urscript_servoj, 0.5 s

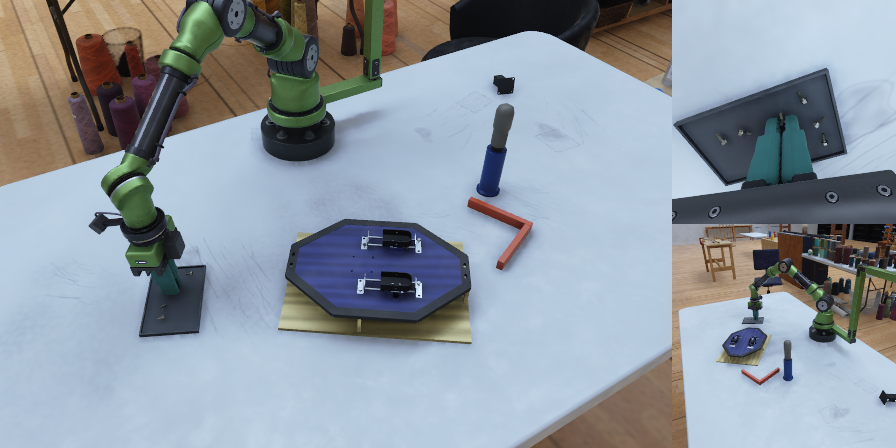R joints 52 47 -5 81 -7 63 -134, 300 -400 17, 5 7 -100, -83 56 0, 6. Camera 1015 -469 768, -64 36 -68, 49 87 -1
servoj([0.9039, 0.8258, -0.0870, 1.4220, -0.1172, 1.0932, -2.3449])
rq_move(239)

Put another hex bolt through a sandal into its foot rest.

servoj([0.7828, 0.7206, -0.1927, 1.5238, -0.0244, 1.0780, -2.0288])
rq_move(245)
